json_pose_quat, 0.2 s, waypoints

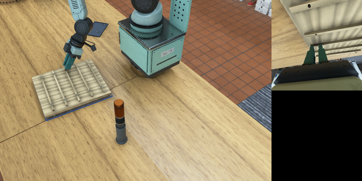R 371 -182 62, 51 -8 -85, 14 99 -1, 16. Camera 645 818 912, -39 -57 -73, -82 57 -1
{"arm": {"position": [0.371, -0.182, 0.062], "rotation": [0.269, 0.065, 0.961, -0.024], "gripper": 0.016}}

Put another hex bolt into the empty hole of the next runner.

{"arm": {"position": [0.339, -0.254, 0.085], "rotation": [0.282, 0.134, 0.948, -0.063], "gripper": 0.027}}
